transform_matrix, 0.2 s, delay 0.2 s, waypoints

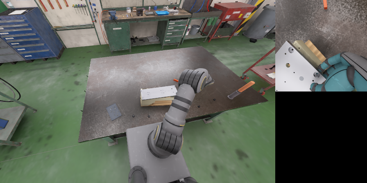R 371 -263 934, 17 88 -44, -1 -44 -90, 16, tips 14 29 103, 21 57 106, 3 56 105. Base. Camera 12 143 1551, 58 -12 -81, -20 -98 0
matrix: 0.986 -0.012 0.169 0.371 -0.157 -0.440 0.884 -0.263 0.064 -0.898 -0.436 0.934; gripper: 0.016; thumb: 0.014 0.029 0.103; index: 0.021 0.057 0.106; middle: 0.003 0.056 0.105
base: 0.000 0.000 0.000

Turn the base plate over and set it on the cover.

matrix: 0.987 -0.050 0.153 0.372 -0.156 -0.534 0.831 -0.259 0.040 -0.844 -0.535 0.935; gripper: 0.031; thumb: 0.013 0.018 0.104; index: 0.017 0.063 0.104; middle: 0.004 0.064 0.104
